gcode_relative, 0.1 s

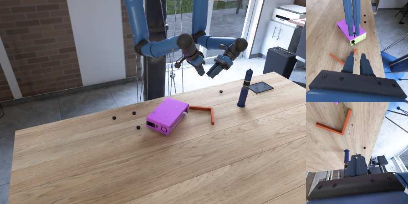R 423 42 981, -5 54 -84, -99 -11 -1, 6. L 412 113 948, 6 -77 -63, -98 6 -17, 22. Base. Camera 1356 -606 1547, -77 31 -56, 37 93 0

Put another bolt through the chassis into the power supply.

T1 G91 G1 X3.7 Y-8.3 Z-4.2 A-0.7 B-0.4 C0.0 S0.0
T2 G91 G1 X-1.1 Y11.6 Z-7.3 A2.8 B-4.7 C-5.6 S14.8
